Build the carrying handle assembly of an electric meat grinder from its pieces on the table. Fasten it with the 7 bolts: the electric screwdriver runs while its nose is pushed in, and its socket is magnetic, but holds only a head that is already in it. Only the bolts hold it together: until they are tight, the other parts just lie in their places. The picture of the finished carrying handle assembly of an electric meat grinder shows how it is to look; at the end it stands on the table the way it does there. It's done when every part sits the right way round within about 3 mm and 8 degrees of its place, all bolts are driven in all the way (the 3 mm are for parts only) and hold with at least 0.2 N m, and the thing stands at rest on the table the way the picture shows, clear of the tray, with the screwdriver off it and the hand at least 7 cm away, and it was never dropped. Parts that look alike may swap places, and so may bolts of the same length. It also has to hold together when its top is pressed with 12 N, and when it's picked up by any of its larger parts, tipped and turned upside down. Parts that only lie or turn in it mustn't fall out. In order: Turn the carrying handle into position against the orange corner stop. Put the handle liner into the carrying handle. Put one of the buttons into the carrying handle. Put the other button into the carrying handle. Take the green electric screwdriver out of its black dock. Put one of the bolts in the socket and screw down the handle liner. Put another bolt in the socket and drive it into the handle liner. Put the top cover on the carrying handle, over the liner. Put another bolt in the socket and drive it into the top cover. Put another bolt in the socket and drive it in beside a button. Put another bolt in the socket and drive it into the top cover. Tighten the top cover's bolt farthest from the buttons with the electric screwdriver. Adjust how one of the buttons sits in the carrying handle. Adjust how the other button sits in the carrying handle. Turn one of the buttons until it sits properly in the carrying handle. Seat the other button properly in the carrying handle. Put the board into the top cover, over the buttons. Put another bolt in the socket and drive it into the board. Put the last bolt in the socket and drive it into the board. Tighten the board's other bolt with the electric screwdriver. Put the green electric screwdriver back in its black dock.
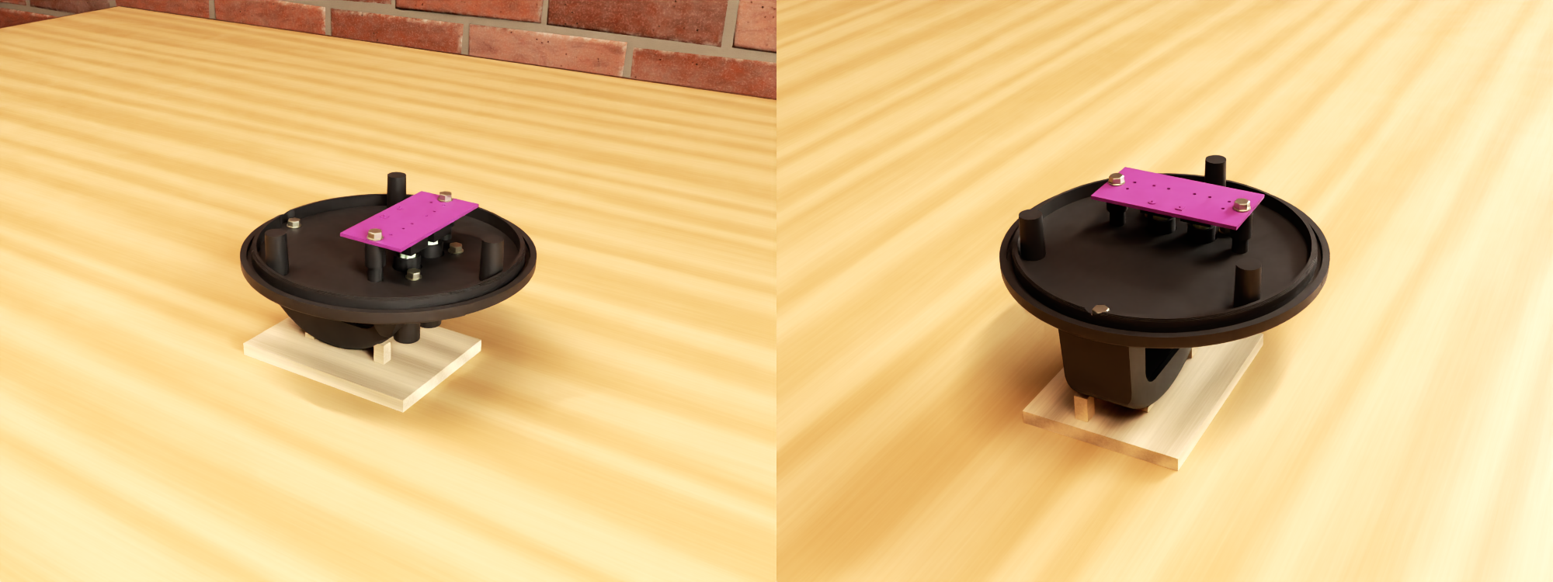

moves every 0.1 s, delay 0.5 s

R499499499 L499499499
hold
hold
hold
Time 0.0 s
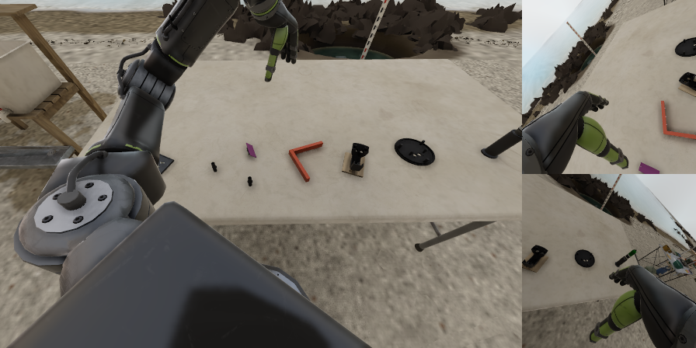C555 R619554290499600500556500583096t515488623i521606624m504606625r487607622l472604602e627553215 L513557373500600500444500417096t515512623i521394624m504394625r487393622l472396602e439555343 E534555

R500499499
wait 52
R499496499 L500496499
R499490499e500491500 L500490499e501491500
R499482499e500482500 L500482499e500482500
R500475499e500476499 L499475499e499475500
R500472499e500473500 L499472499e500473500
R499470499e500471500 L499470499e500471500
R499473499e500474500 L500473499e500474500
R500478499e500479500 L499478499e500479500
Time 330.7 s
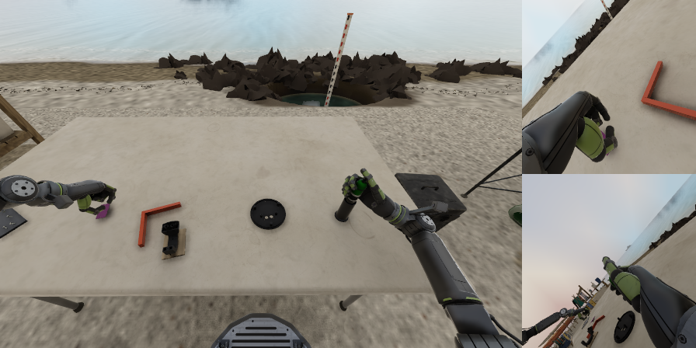C545 R565605333403485482486477596000t564596580i523562593m504563596r488558591l469563589e604615245 L373628340500600500473500404003t517466606i518440608m507456575r490459566l479461560e368555247 E500545

Ri500497497m500499498r500499498l501497498
Rm500498497r500499497l501497498
Ri500497497m500498497r500498497l501497498
R503498498i500497497l500497498
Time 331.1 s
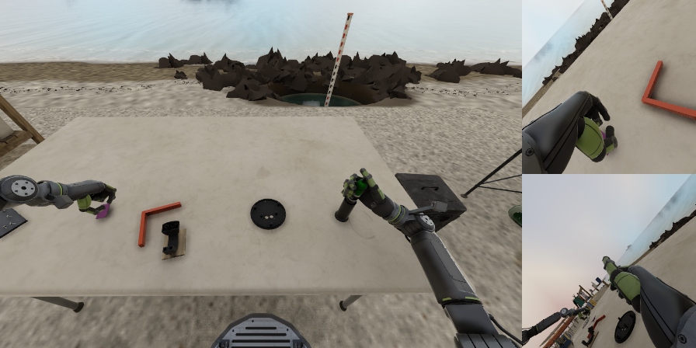C545 R565605333403485482485477596000t564596580i523563594m505556588r488553585l469563588e604615245 L373628340500600500473500404003t517466606i518440608m507456575r490459566l479461560e368555247 E500545

R503496498
R503493498m500498497
R503490498i500498497r500499497
R502487499500501499500m500499497
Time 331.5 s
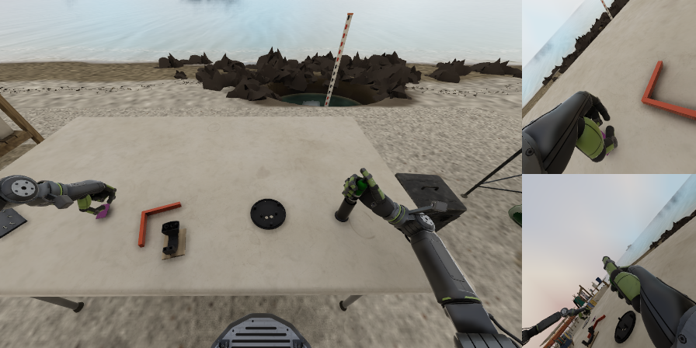C545 R565605333403485481485477596000t564596580i523561592m505555588r488552585l470559585e604615246 L373628340500600500473500404003t517466606i518440608m507456575r490459566l479461560e368555247 E500545

R501486500499501499500i500498498m500499497r500499498
R499485502498500499500i500498498m500499497r500499498l500499499
R496484504497500499500m500499497r500499498
R495483505497500499500i500498497m500499497r500499498
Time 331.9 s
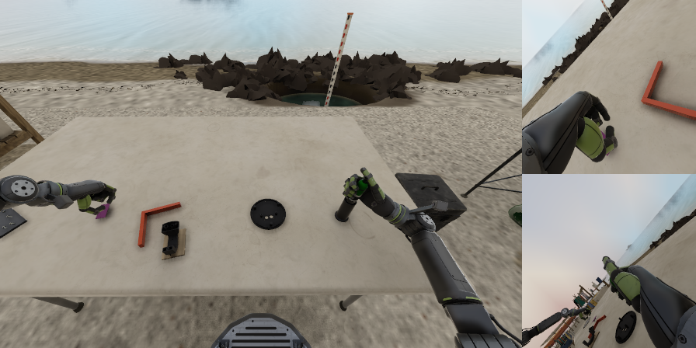C545 R565603333403484481485477596000t564596580i523559590m505553586r488550583l470557584e604615245 L373628340500600500473500404003t517466606i518440608m507456575r490459566l479461560e368555246 E500545

R495483504497500499500m500499497r500499498
R495483504497500499500m500499497r500499498l501499499
R494483503497500499500i499498498m500499497r500499498
R495480502498500499500m500499497r500499498
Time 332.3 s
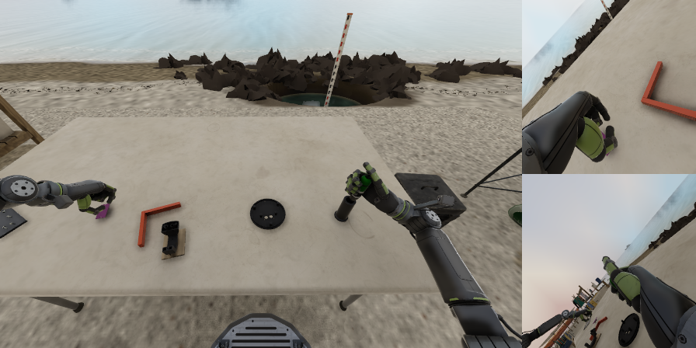C545 R564598334403485482485480597000t565595580i523557589m505551585r488548582l470557583e606613245 L373628340500600500473500404003t517466606i518440608m507456575r490459566l479461560e368555247 E500545

R497476502498500499500i500498497m500499497r500499498l500499499
R499471501m500499497r500499498
R499470500m500499497r500499498l500499499
R497471500501503500500i500498498m500499497r500499498
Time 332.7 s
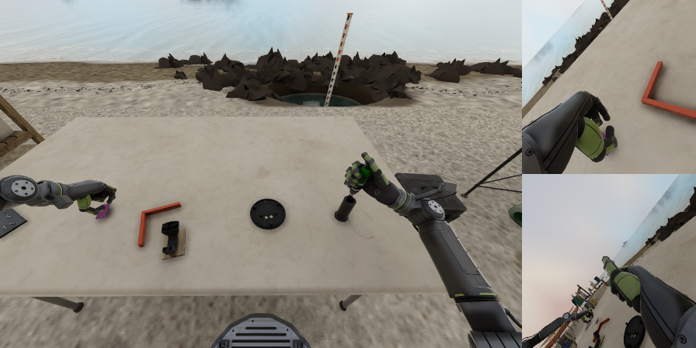C545 R562591336403485482485485598000t565595580i523556588m505549584r488547581l470556582e609611246 L373628340500600500473500404003t517466606i518440608m507456575r490459566l479461560e368555247 E500545

R493475501500508500500m500499497r500499498l500499499
R485483502500516499500i500498497r500499498
R478490504500522499500m500499497r500499498l500499499e507496480
R474495504500525500500m500499497r500499498
